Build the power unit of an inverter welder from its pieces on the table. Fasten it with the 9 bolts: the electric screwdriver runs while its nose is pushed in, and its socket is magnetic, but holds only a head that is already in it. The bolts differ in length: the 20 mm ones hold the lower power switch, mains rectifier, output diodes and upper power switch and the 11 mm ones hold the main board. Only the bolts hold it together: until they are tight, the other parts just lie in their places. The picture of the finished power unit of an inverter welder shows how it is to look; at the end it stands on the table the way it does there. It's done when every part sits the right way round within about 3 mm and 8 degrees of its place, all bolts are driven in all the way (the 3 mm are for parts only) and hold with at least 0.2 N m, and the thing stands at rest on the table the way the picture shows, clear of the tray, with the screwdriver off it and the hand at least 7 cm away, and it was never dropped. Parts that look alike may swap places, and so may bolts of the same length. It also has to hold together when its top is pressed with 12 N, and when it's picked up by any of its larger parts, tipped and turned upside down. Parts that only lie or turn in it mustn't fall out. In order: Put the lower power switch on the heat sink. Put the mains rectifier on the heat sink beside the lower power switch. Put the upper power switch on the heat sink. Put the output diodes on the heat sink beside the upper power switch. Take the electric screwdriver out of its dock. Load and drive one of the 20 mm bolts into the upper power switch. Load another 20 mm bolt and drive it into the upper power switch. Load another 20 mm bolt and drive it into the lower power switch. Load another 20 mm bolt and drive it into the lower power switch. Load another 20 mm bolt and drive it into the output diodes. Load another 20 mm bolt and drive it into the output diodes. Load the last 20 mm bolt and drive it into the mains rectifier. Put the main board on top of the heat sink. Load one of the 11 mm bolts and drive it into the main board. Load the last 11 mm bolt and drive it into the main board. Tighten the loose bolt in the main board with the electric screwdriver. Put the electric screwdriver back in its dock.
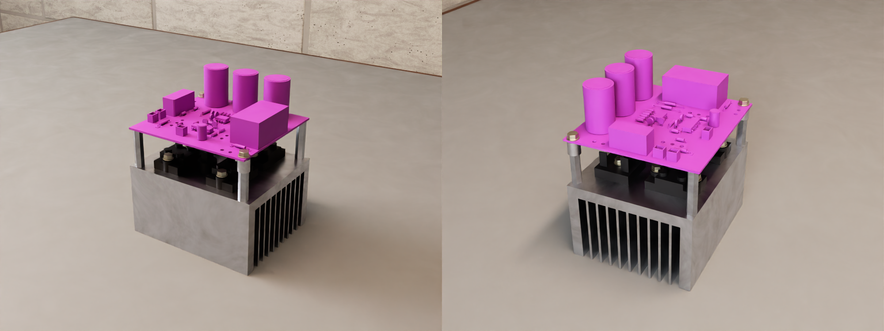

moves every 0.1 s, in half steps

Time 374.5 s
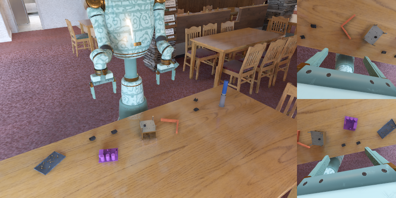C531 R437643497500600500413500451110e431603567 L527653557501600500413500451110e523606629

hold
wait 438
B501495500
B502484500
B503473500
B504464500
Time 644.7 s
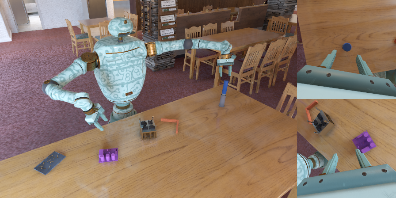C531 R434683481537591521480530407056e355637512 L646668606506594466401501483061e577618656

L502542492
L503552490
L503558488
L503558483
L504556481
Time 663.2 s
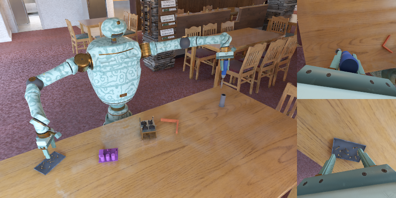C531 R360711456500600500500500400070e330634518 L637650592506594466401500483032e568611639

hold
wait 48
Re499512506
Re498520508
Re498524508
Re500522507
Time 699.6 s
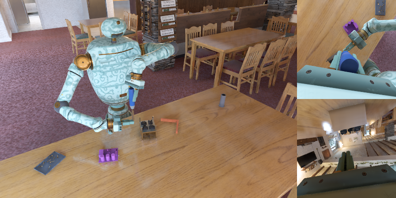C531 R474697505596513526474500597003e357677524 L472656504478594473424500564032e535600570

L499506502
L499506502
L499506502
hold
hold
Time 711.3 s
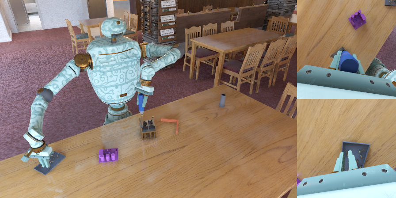C531 R354723443500600500401500514013e343650512 L486669508479594473424501565032e546608576

L501504503
L499506502
L499508502
L499508502
L501506503
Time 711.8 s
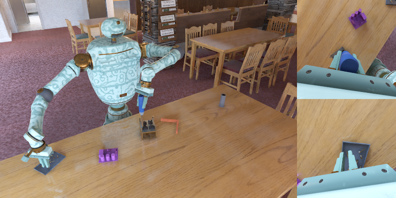C531 R354723443500600500401500514013e343650512 L486671508479594473424501564032e546610576

L501506503
L501506503
L499508502
L500508500
L500506500
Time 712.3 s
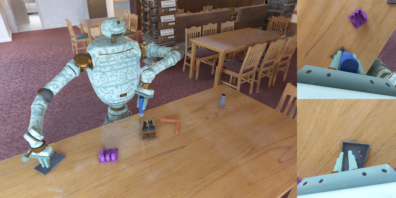C531 R354723443500600500401500514013e343650512 L486674508479594473424501564032e546611576

L501506503
L499498502
hold
L500498500
hold
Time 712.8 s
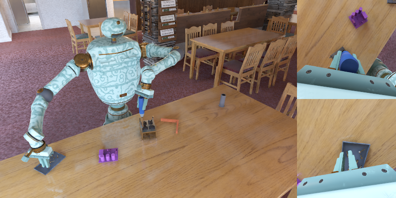C531 R354723443500600500401500514013e343650512 L486674508479594473424501565032e546611576

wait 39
L499500502
L499504502
L499508502
L499510502
hold
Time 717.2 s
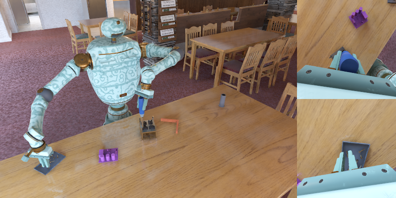C531 R354723443500600500401500514013e343650512 L486675508479594473424501564032e546612576

hold
L499508502
hold
L499510502
hold
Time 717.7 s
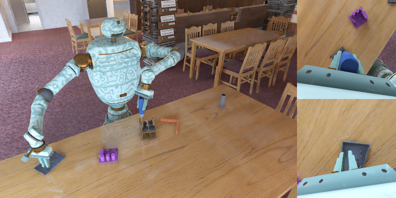C531 R354723443500600500401500514013e343650512 L486675508479594473424502564032e546612576

hold
L500508500
hold
L499510502
hold
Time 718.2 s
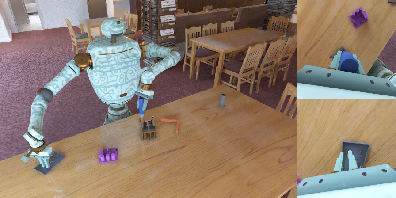C531 R354723443500600500401500514013e343650512 L486675508479594473424502564032e546612576

hold
hold
L500510500
hold
hold
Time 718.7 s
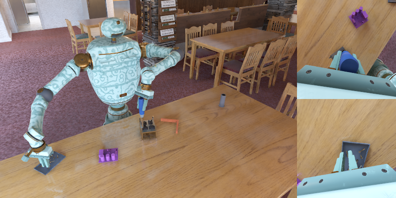C531 R354723443500600500401500514013e343650512 L486676508479594473424501564032e546612576

hold
hold
L499510502
hold
hold
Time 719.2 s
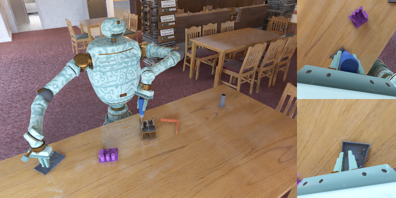C531 R354723443500600500401500514013e343650512 L486676508479594473423502564032e546613576

hold
hold
L500510500
hold
hold
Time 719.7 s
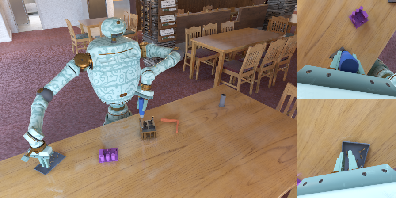C531 R354723443500600500401500514013e343650512 L486676508479594473424501564032e546613576

L499510502
hold
hold
hold
L500510500
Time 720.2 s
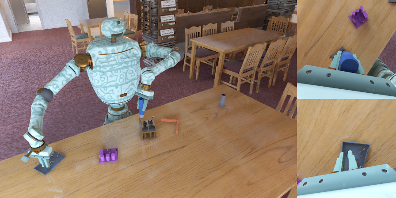C531 R354723443500600500401500514013e343650512 L486676508479594473423502564032e546613576

hold
hold
L499510502
hold
hold
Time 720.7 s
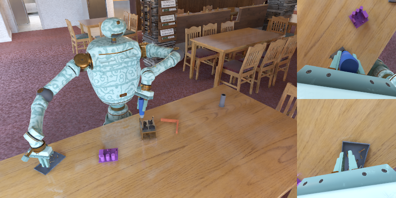C531 R354723443500600500401500514013e343650512 L486676508479594473423502564032e546613576

L500510500
hold
hold
L499510502
hold
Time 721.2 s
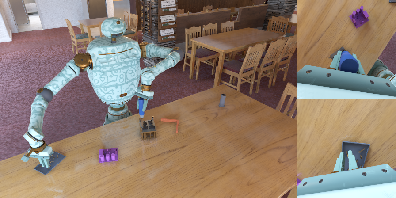C531 R354723443500600500401500514013e343650512 L486677508479594473423502564032e546613575

hold
hold
Le510570503
hold
hold
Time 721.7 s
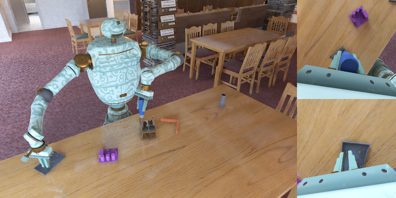C531 R354723443500600500401500514013e343650512 L486677508479594473424502564032e547621576

L502510501
hold
hold
hold
hold
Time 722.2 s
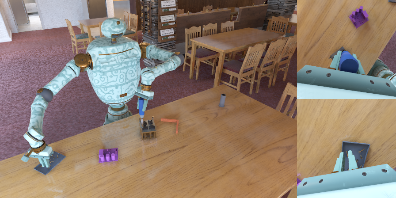C531 R354723443500600500401500514013e343650512 L486677508479594473424501564032e547621576

hold
hold
hold
hold
hold
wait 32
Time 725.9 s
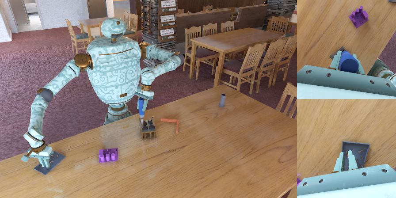C531 R354723443500600500401500514013e343650512 L486677508479594473424502564032e547621576

hold
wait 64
R500502500500500500496 L500508500
R501506503500502500500 L500500500
R500510507 L502488501
R500516512500504500500 L501472503
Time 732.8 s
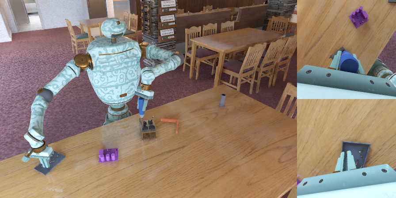C531 R355724443500600500401500515007e342650512 L486676508479594473424501564032e547620576

R500522512500504500500 L501460503
R501522510500504500500 L501448503
R499522509500504500500 L499454502
R500518504 L499466502
R501512503 L499480502
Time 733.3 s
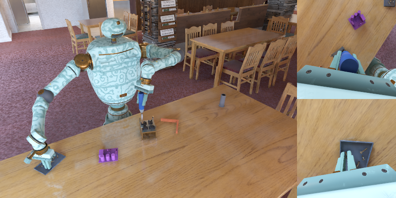C531 R355730445500600500402500518007e343652513 L486666509479594473424501564032e547614576

R502506501 L499488502
hold
R500500500
R499500502500500500493
hold
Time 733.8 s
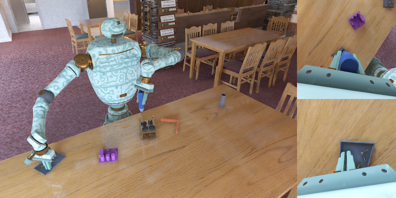C531 R355731445500600500402500518003e343653513 L486664509479594473424501564032e547613576

hold
hold
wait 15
R500494500 L496492500
R500486500 L487482495
R503474502 L474466490
